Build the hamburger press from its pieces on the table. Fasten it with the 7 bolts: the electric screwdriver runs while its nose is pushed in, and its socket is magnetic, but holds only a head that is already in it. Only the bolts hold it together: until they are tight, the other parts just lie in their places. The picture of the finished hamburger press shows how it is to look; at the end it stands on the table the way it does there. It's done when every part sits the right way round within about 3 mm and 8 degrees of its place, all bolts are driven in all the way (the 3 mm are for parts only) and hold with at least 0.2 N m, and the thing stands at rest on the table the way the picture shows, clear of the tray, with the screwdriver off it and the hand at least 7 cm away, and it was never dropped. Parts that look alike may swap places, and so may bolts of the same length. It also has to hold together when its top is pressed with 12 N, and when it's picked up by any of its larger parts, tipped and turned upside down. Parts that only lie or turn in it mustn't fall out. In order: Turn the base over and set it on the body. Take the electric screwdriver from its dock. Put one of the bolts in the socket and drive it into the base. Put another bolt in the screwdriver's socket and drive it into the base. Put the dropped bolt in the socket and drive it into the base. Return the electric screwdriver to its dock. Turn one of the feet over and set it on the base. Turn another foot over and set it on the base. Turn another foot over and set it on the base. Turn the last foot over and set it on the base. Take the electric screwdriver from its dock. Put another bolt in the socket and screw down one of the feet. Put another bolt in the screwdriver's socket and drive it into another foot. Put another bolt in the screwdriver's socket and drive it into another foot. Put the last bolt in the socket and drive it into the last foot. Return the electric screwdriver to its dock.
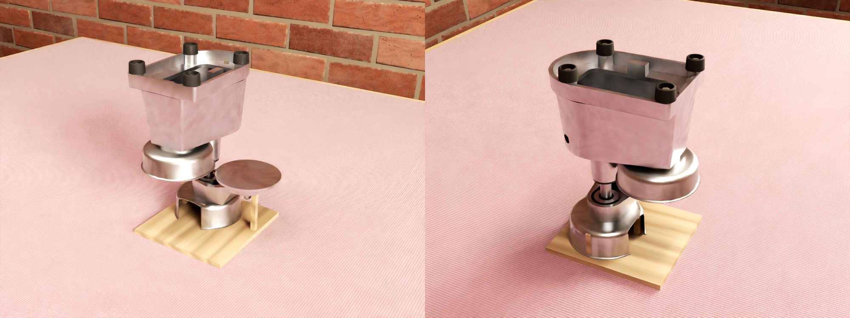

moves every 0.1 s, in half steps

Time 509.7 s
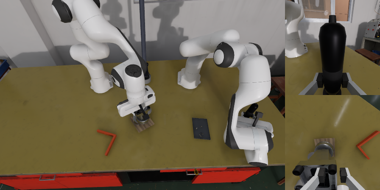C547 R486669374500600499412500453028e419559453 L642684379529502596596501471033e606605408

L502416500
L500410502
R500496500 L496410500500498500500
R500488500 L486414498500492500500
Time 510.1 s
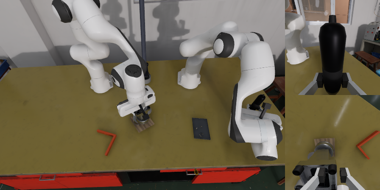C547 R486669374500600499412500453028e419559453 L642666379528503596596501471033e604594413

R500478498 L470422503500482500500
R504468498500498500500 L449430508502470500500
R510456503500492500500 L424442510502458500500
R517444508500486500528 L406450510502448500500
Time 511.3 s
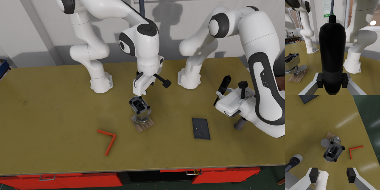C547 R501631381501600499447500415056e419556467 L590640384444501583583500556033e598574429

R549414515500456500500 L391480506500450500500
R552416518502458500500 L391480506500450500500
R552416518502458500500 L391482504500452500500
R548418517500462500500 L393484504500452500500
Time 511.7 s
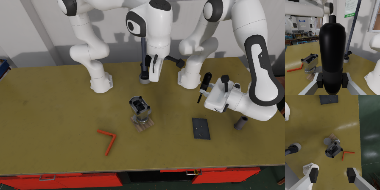C547 R511613385500600500477500403056e421557464 L567636386419500559559500581033e593563444

R545426515500468500500 L393484506500452498500
R537440512500474500500 L393482506500452498500
R525460509500482500500 L393480506500454498500
R515476506500490500500 L397482507500456500500
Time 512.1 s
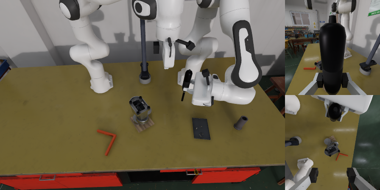C547 R520598388501600499501499400056e424559459 L542632387404500526526500596033e588556464

L401486507500458500500
R502498500 L407490508500464498500
L423492506500472498500
L443496504500482498500
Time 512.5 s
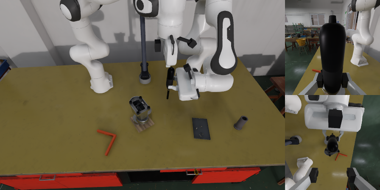C547 R521597388500600500503500400056e424559458 L523629388400500502502500600033e585554481

L468500500500490500500
L484500500
L494500499
hold
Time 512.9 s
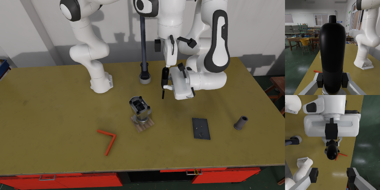C547 R521597389501600500502500400056e424559458 L518629389400500498498500600033e584554483

hold
hold
L500500500
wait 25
R500502500
R500508500
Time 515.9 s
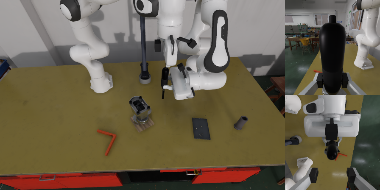C547 R521597388501600500502500400056e424559458 L518629389400500498498500600033e584554482

R500516502
R498530502502500502500
R498540504
R498546502
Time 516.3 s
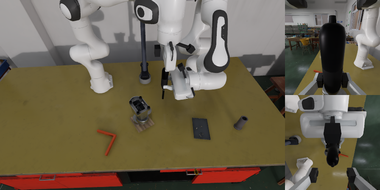C547 R520604389499600501502501400056e424559459 L518629389400500498498500600033e584554482

R500544504
R500542500
R500538500
R498528498
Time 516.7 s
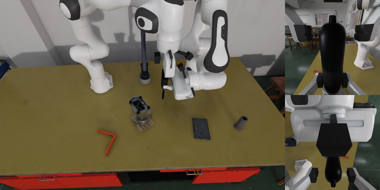C547 R520612389499600501502501400056e424558459 L518629389400500498498500600033e584554482

R498518500
hold
hold
R500500500500500500460
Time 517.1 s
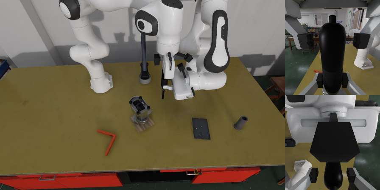C547 R520614389500600501502501400056e423558460 L518629389400500498498500600033e584554482

R500500500500500500460
R500500500500500500460
R500500500500500500461
hold
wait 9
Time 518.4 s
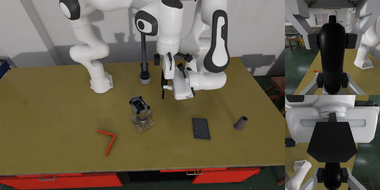C547 R520614389499600500502500400033e423558460 L518629389400500498498500600033e584554483

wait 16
R502500502500500500500
hold
hold
L500500498502500498521
hold
R500500502
hold
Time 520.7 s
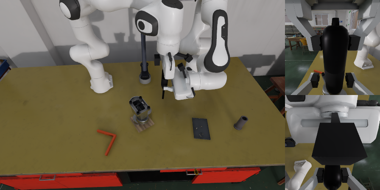C547 R520614389499600500503500400033e423558460 L518629388400501498498500600054e584554483

hold
L506500503
L516500502
L532500501
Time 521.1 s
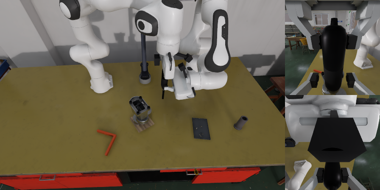C547 R520614389499600500503500400033e423558460 L519629389400501498498499600054e585554483

L544502501
L552504502494500497500
L554508500489500495500
L548514499477502487500
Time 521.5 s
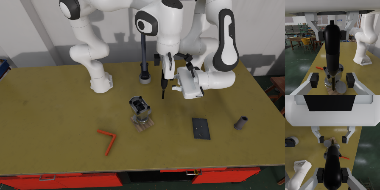C547 R520614389500600500502500400033e423558460 L530630389400503497497503600054e586555484

L543522497468504480460
L536526498458506475460
L533530496453508473460
L531532495451510470471
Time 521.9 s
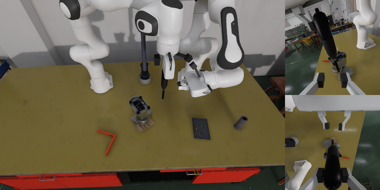C547 R520614389500600500503500400033e423558460 L538635388402518498504531595024e586555486

L531534493451512470500e489500505
L533536494453514471500
L533540494455516471500
L531542493455520471500
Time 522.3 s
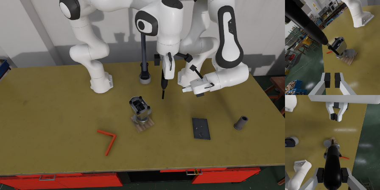C547 R520614389499600500503500400033e423558460 L545643387407537498522560577008e585555486

L529542493455522469500
L529544493457524469500
L531548493459524469500
L531552493459526469500
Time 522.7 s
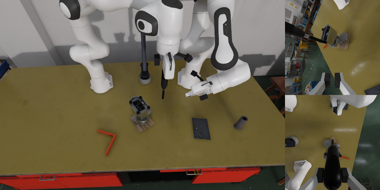C547 R520614389499600500503500400033e423558460 L550651386415553499545572553008e584554484

L531552493461530472500
L529552493463532472500
L529554493465534470500
L529554493465536470500
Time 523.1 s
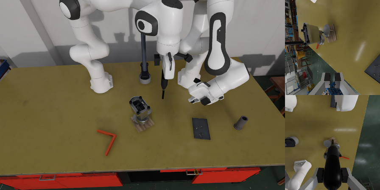C547 R520614389499600500503500400033e423558460 L558663384430571499570570514008e584554479

L531554493467536470500
L529556493471538471500
L529558493473540471500
L529560491475542471500
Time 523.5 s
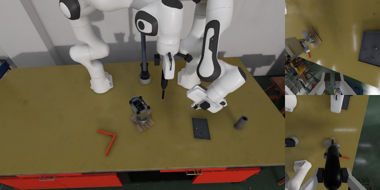C547 R520614389499600500503500400033e423558460 L564675382446584500582553477008e584555472

L531560491475542471500
L529562493477544469500
L529564493481544470500
L527566491483546470500
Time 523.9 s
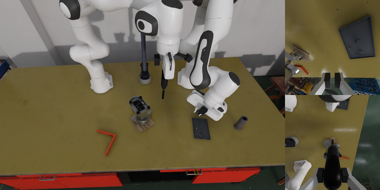C547 R520614389499600500503500400033e423558460 L570687381464593500577529443008e584557462

L529566491485546470500
L527566491489548471500
L525568493491548471500
L525568493493546473500
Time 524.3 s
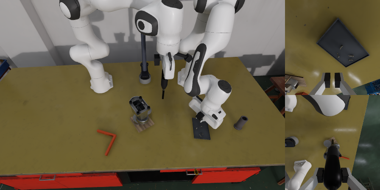C547 R520614389500600500503500400033e423558460 L576699379482598501559511420008e584561449

L523562494495542475500
L519554496496530481500
L512544497497520488500
L508530499499510494500
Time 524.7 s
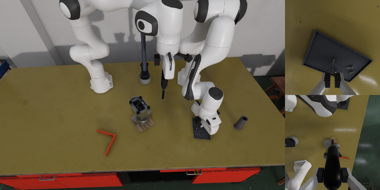C547 R520614389499600500503500400033e423558460 L580712377498600500535501406008e582567438

L502516498
L500506498
hold
hold
hold
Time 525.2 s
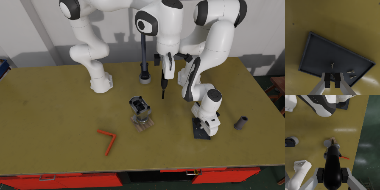C547 R520614389499600500502500400033e423558460 L580714377499600500533500406008e582568435

hold
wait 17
L500504500
L500506500
L502512500
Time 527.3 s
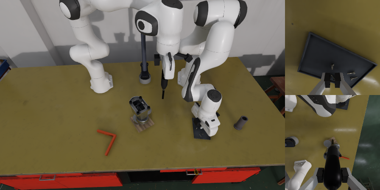C547 R520614389499600500503500400033e423558460 L580715377499600500533500406008e582569435

L502516500
L502518502
L500512500
L500506500
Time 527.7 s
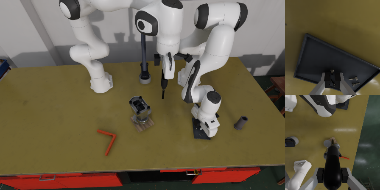C547 R520614389499600500503500400033e423558460 L581718377499600500533500406008e582571432

L500504500
hold
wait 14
L498502500
hold
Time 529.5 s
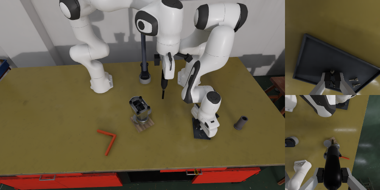C547 R520614389499600500503500400033e423558460 L581719377499600500534500406008e582571431

hold
hold
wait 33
L500500500500500498492
R500498500500502500500
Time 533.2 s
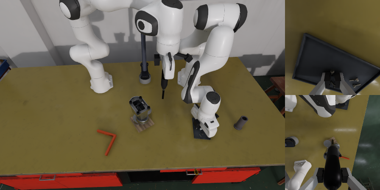C547 R520614389499600500502500400033e423558460 L580719377500600500533500406004e582571431

R500498500500504500500 L500500500500500500500
R500498500500506500500
R500498500500510500500
R500498500500514500500
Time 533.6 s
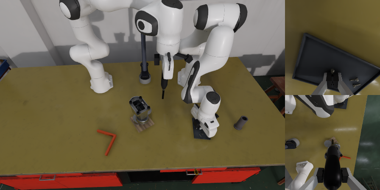C547 R520614389500600500496500400033e423558460 L581719377499600500534500406002e582571431

R502500500500516500500
R502500500500516500500
R500500498500516500500
R500500498500516500500 L500496500
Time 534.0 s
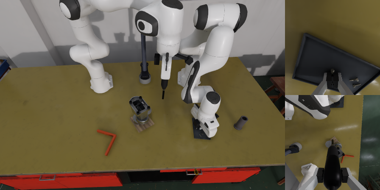C547 R520614389500600500484500401033e423558460 L581719377499600500534500406002e582571431

R500500498500516500500 L500492500
R502500500500516500500 L498482500500498502500
R500500500500518500500 L496474502502494502500
R500500500500518500500 L488464503501484506500
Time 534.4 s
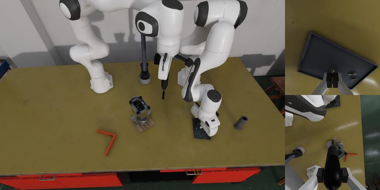C547 R521615389500600500473500404033e424558459 L580715377499600500535500406002e582569434

R500498500500516500500 L479460506503472512500
R502498500500516500500 L473456507502462518500
R500500500500516500500 L467456506506454521500
R500500498500516500500 L465456508508448523500
